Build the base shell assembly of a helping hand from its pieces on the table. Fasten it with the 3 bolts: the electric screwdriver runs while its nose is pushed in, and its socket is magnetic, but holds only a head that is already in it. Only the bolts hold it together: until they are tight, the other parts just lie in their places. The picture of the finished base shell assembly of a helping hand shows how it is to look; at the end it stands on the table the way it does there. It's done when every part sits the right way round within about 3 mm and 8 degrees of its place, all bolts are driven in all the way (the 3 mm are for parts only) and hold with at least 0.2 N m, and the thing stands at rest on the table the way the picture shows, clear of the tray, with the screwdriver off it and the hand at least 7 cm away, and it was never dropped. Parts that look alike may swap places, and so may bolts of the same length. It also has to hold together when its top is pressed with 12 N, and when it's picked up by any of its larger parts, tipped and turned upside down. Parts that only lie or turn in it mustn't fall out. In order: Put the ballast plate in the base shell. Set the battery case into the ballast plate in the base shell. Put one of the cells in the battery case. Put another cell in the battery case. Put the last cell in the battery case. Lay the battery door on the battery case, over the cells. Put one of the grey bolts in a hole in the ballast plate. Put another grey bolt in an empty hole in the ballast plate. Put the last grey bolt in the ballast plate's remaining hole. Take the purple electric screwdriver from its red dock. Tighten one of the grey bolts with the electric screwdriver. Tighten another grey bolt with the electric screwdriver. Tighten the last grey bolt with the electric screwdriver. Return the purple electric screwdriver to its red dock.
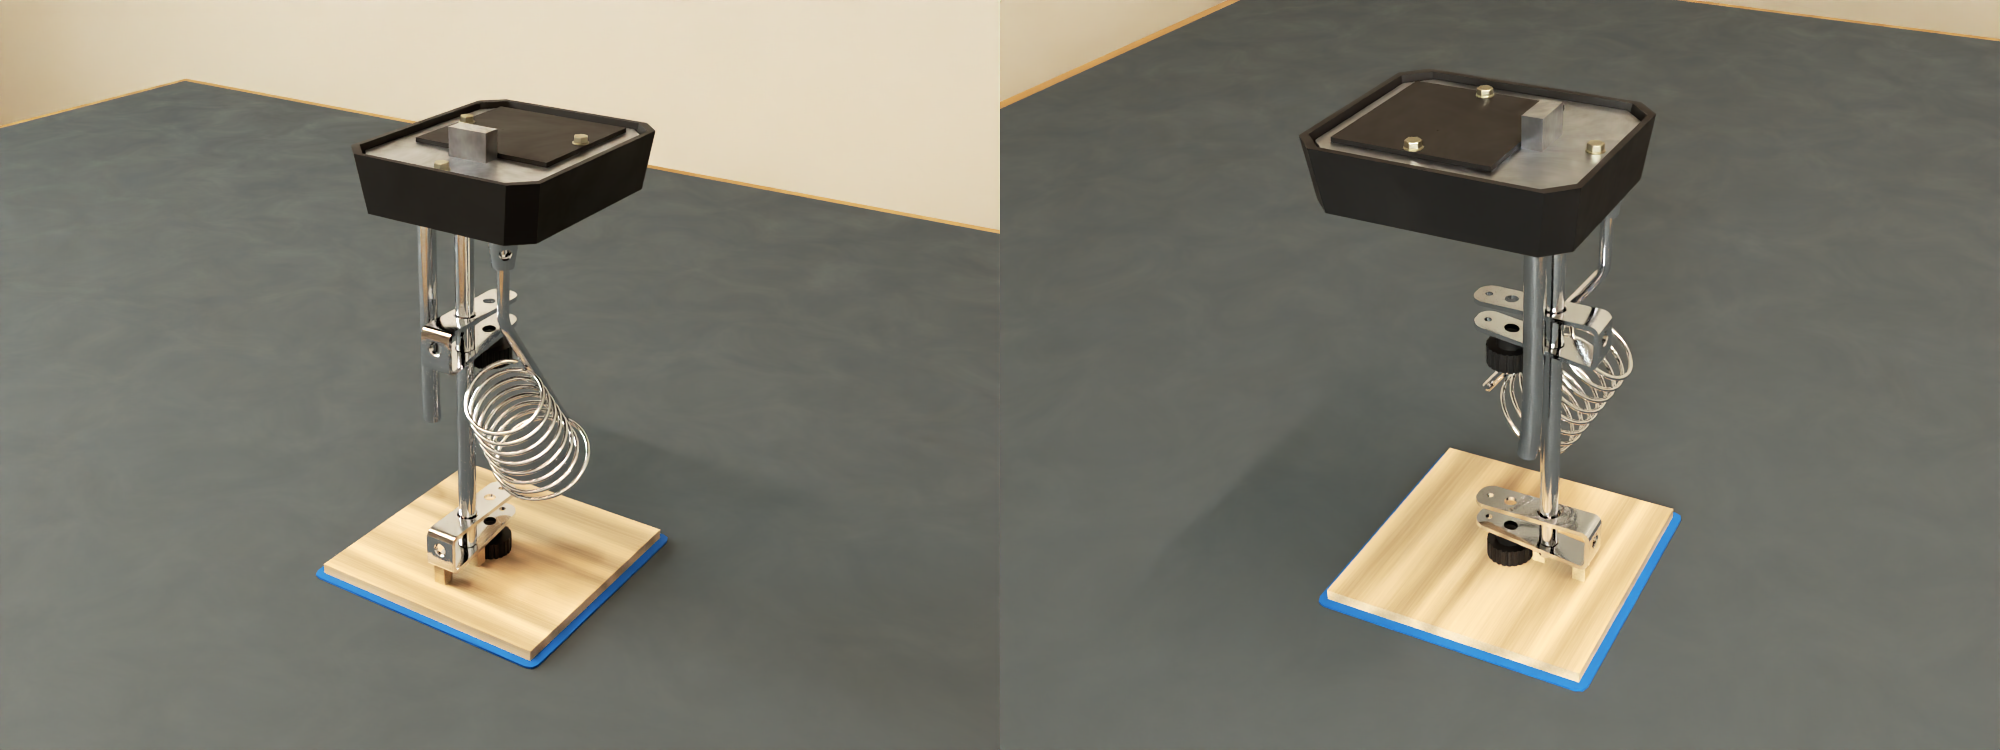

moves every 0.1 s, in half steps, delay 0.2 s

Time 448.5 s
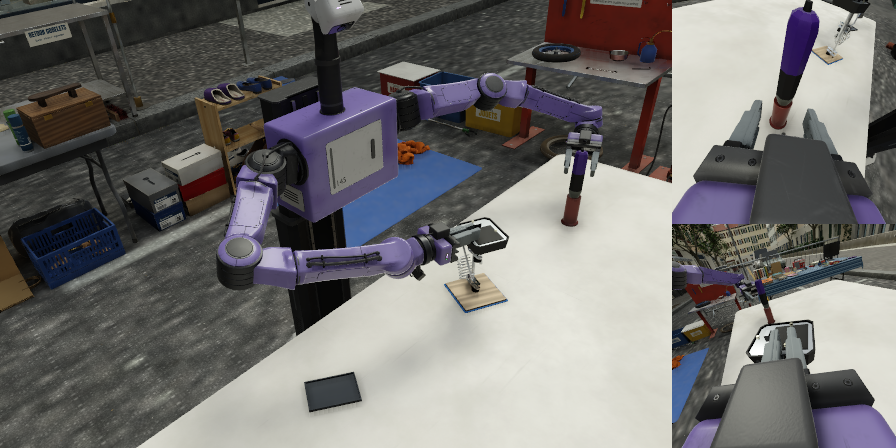C533 R566681508589507544544503410011e436662469 L663699599461540417409499542060e605650647

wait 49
R497496501 L498500496
R492478497499500502500 L488506482
R487458491498500503523 L478512468500502500500
R471438478489494512500e476408496 L471516451
R456428465483488522540 L467518441501502498500e493488517
R437428447471480536540 L468512440501502498500
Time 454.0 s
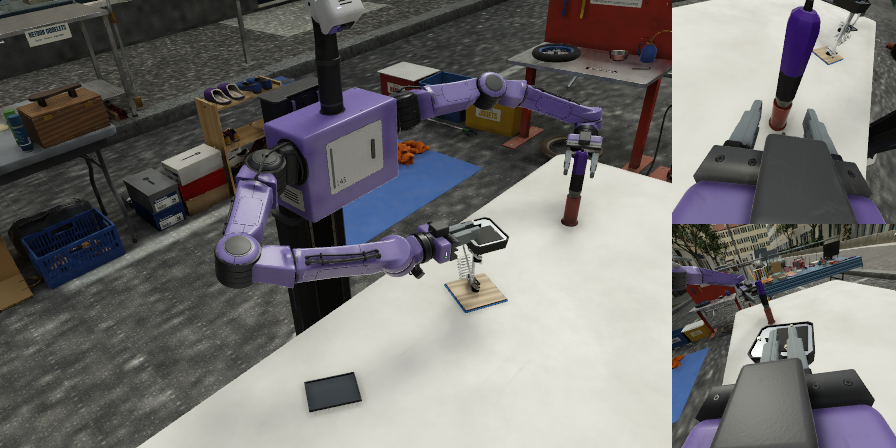C533 R566678508589507544544503410029e435659469 L662700597461540417409499542060e604649648

R423436435464476546530e460340526 L471510444
R415442425461474551500 L475500454e493496514
R414450420461474553500 L482500466
R419458423466478547500 L489498478
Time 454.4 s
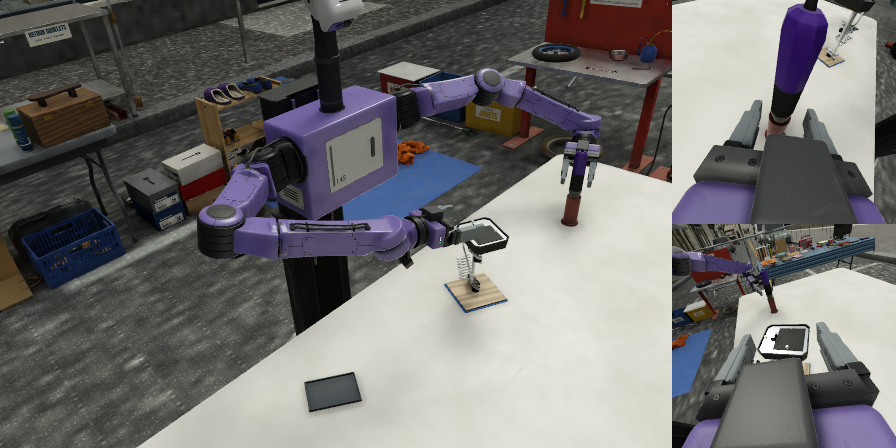C533 R558668502583524550552499414094e430638469 L657702588460541418410499543060e603647650

R426466430470480540500 L495500487500500500460
R440476442478484529500 L497500493500500500460
R452482453485488521500 L499500497500500500460
R468490469 L496502499500500500490
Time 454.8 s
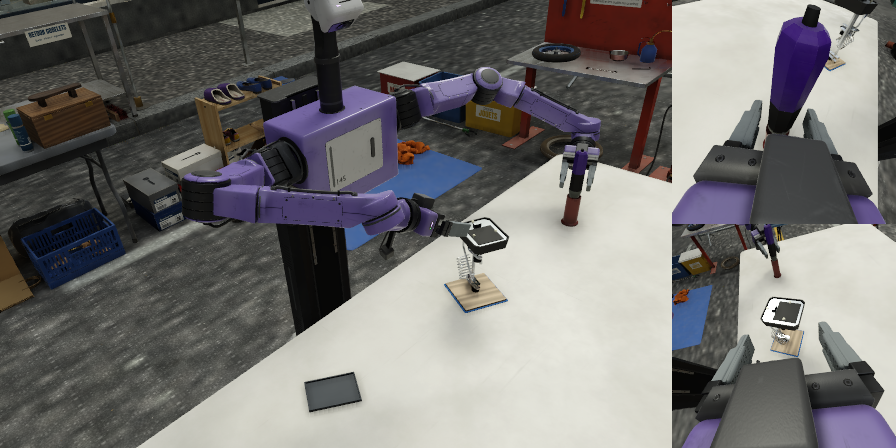C533 R545661491568552552562498422094e426623474 L655702584460541418410499543049e603646652

R481494482 L496502499500500500490
L497502501502500501490
hold
hold
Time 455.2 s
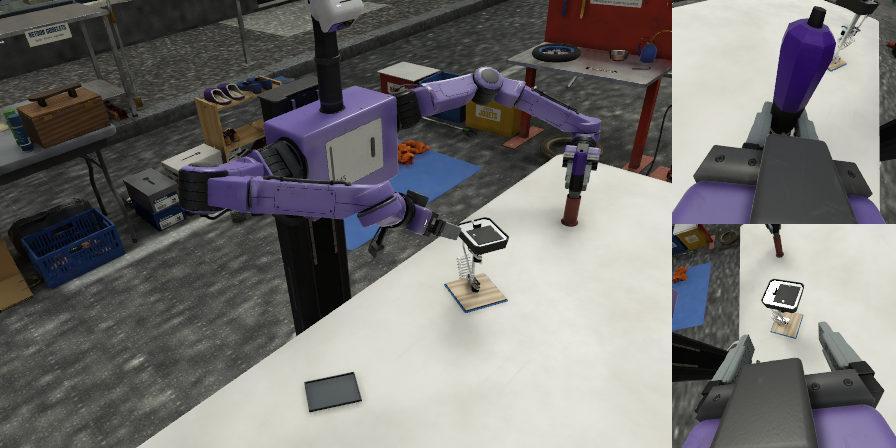C533 R539658485560561552566499425094e426620475 L655702584461541417410500543034e603646652

hold
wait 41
L497486501
L497466501
L497434501
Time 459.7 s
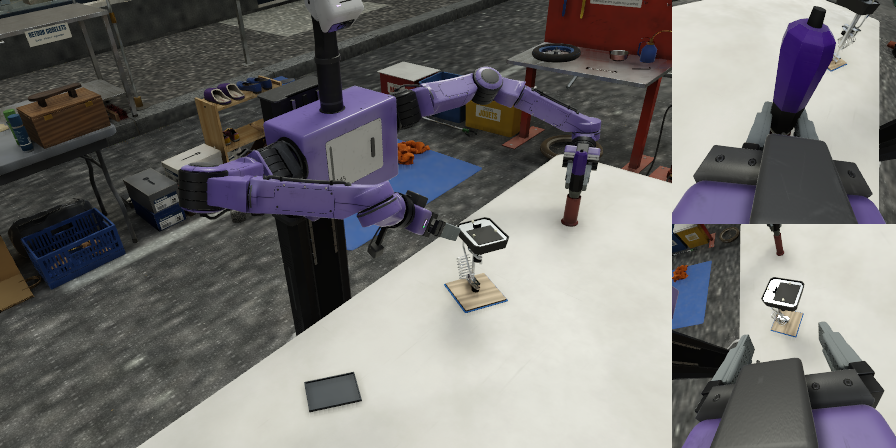C533 R539658484559562552566499425094e426620475 L655702584461541418410500543034e603646652

L500400500
L500378500
L500366500
L483368489
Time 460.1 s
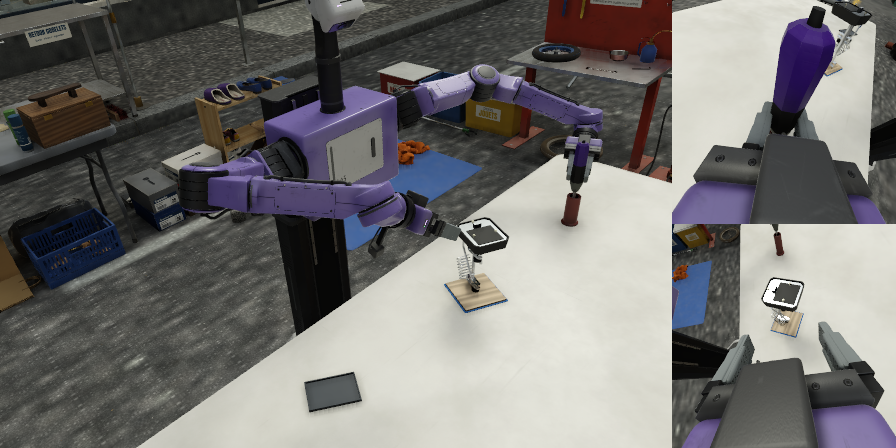C533 R539658484559562552566499425094e426620475 L655693584460542418410499543034e601645655

L462378474497500501500
L431400453
L410424434497498501500
L395444423
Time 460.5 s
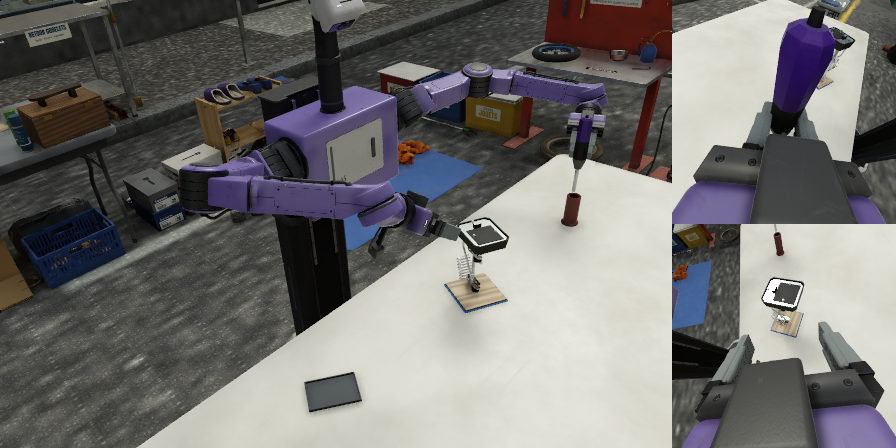C533 R539658484559562552566499425094e426620475 L653674582460542418410499543034e598644660

L387454421
L384458421498498499500
L383458423
L385460424498498499500
